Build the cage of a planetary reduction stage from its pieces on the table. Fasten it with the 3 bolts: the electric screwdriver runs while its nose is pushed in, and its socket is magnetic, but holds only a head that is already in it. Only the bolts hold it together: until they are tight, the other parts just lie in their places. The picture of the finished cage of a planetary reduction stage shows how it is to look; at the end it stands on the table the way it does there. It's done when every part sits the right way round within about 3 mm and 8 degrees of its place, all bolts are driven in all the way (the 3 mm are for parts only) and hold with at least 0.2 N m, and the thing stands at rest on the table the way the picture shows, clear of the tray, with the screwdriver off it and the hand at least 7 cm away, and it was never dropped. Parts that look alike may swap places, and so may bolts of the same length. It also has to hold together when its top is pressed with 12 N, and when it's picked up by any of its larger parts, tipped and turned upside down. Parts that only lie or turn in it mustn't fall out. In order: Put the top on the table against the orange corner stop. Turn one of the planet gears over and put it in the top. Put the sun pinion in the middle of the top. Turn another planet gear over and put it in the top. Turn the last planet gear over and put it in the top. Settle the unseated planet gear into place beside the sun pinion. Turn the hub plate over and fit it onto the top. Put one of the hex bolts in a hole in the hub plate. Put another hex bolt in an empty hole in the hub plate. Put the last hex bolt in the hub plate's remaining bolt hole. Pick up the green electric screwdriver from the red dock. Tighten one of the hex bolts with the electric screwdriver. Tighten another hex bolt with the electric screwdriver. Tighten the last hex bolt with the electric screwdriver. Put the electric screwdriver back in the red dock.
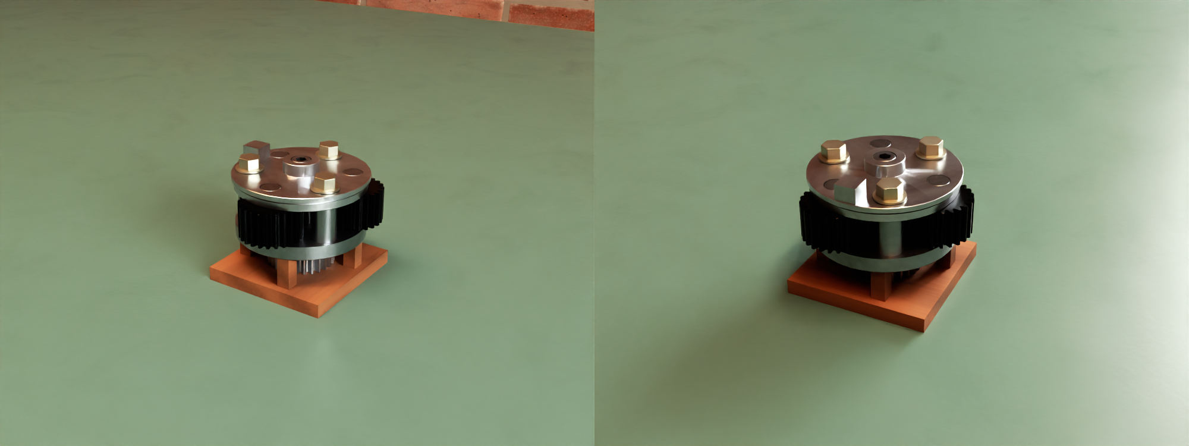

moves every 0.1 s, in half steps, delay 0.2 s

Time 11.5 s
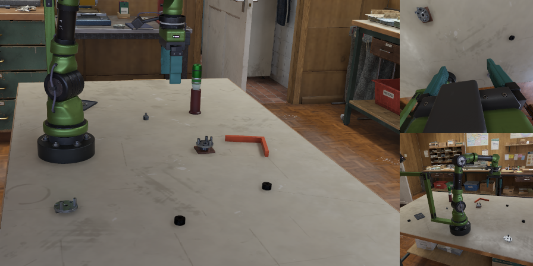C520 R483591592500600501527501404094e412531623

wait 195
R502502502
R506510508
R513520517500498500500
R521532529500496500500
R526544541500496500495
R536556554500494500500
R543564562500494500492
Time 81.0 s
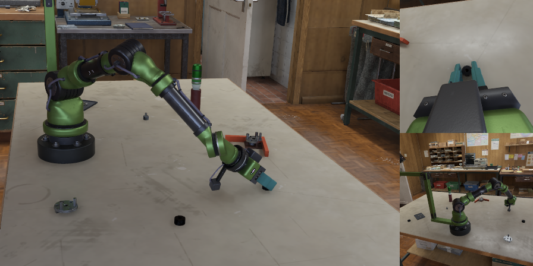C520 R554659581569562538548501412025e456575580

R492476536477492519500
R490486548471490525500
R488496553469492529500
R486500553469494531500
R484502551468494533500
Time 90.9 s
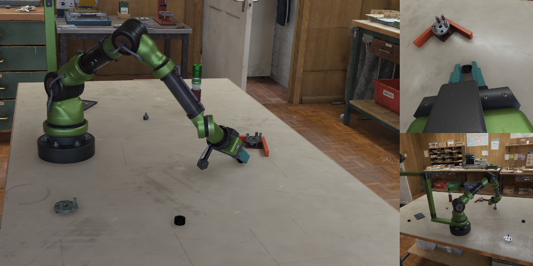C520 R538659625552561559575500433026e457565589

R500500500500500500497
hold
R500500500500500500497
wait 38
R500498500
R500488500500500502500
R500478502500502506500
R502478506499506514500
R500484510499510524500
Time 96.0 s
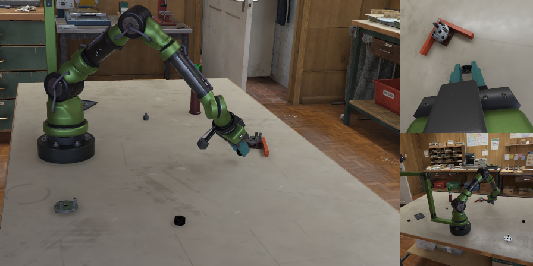C520 R538654629537579549562519423025e460556609

R499504520478514539500
R499502520476514537500
R499504518476516537500
R499502518474516537500
R497504520472516535500
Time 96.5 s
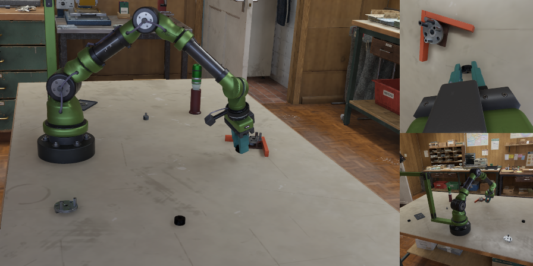C520 R538655634514594531545522414025e464559626

R497502522472518533500
R497502520472520533500
R497504520473520529500
R497506518477518523500
R497510514483514517500
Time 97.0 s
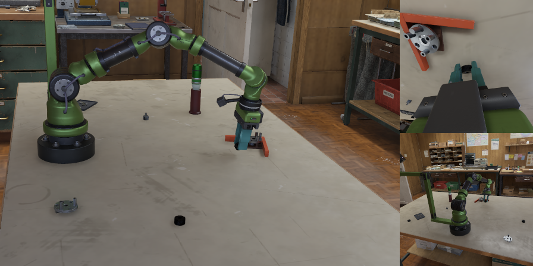C520 R537655640485599506524510404025e471571640

R498514508489510512500
R500518506494504506500
R500520502
R500516500
R500512500
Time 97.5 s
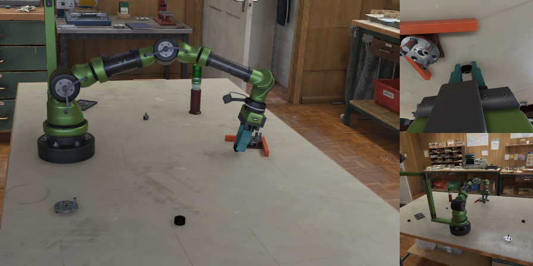C520 R537659642474597496515500401025e476584644

hold
R500506500500500500515
R500506500502500500509
hold
hold
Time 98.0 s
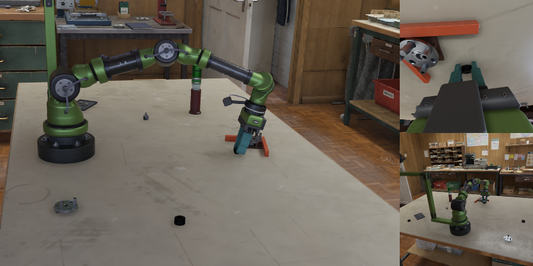C520 R537660642474597496515500401025e476585644

R500500500500500500497
hold
hold
hold
R500500500500500498497
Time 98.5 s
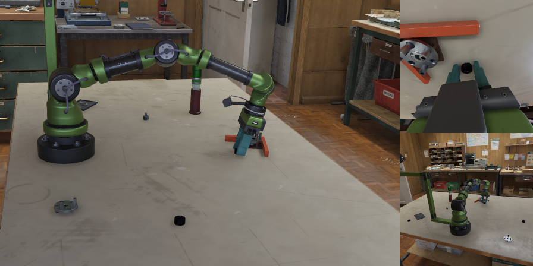C520 R537661642474596497515501401037e477585644

hold
R500500500500500500500
R500500500
hold
hold
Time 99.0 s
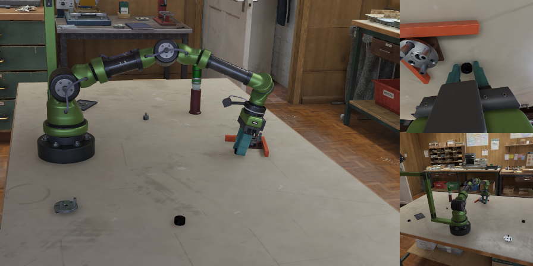C520 R537661642474597497515501401034e476585644

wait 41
R502500500500494492500
R506500502505486476500
R508500504510478464500
R510498504512472459500
R510498504510474462500
R508498502507482472500
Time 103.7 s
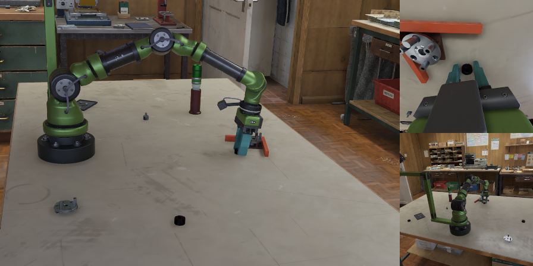C520 R538661643489599499524501403034e472574646

R504498500505490484466
R502498500502496492500
hold
hold
hold
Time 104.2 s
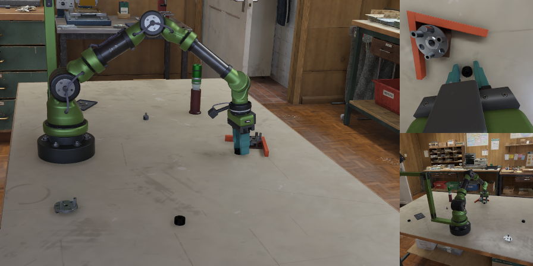C520 R539661643511599505538500408034e466564643

hold
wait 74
R500494500
R500486502
R506474506500502500500
R517464515500508500500
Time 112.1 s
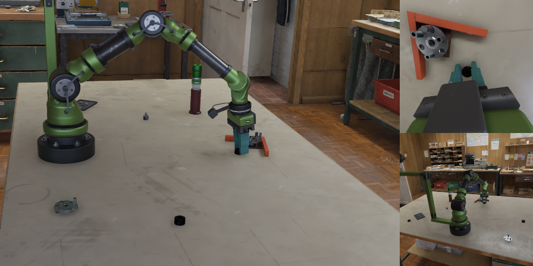C520 R539660643511599505538500407025e466563643

R531460527500518502500
R546462544500528502500
R554464551500532500500
R556468553500532498500
R548476546500528498500
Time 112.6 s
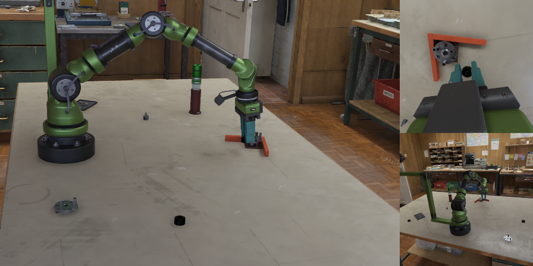C520 R546652649511599503526500403025e467566647

R538484540500522498500
R527494527500516498500
R515504513502510500500
R506508504
hold
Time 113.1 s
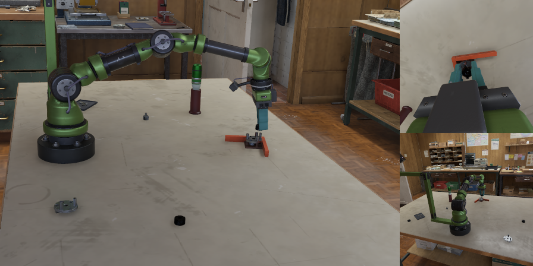C520 R557646660512599500503500400025e473581651

hold
hold
hold
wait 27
R500502498504500498500
R500504498516500499500
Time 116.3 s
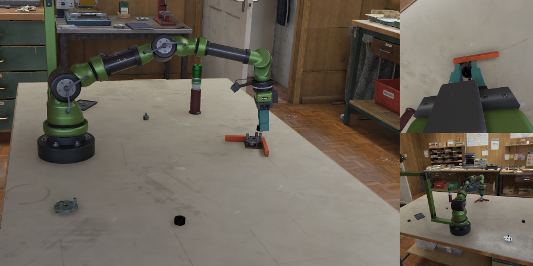C520 R558647661512599501501501400025e474583650

R500506496526500501500
R502508494530500501500
R502508498526500501500
R502506500514500499500
R500506500
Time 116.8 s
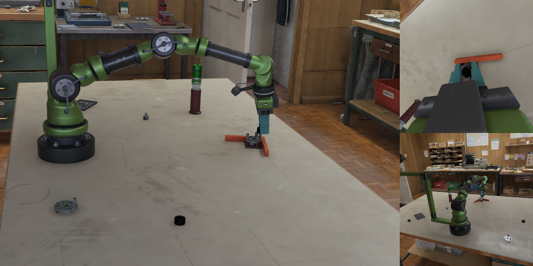C520 R558649660512597519501519402025e474580645

R500504500
R500502502
hold
R500500504
hold
R500500504
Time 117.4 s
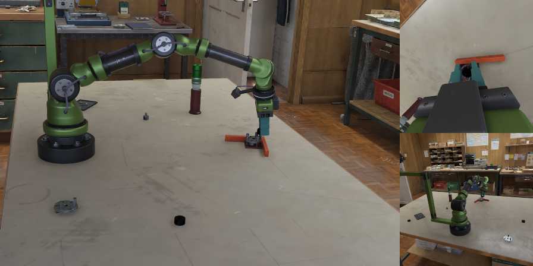C520 R558650660512597523501523403025e475579643

hold
R500500504498500502500
R500500502490500502500
R500500502484500499500
R500500500480500499500
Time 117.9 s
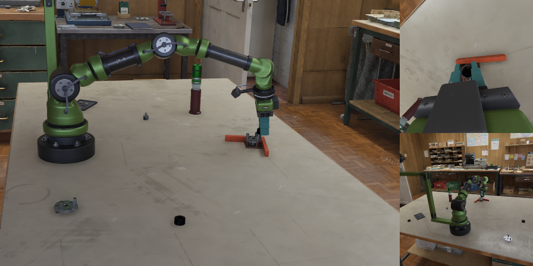C520 R558650661512597521501521402025e475580644

R500502500480500499500
R500502500480500499500
R500502500484500499500
R500502500490500500500
R500500498
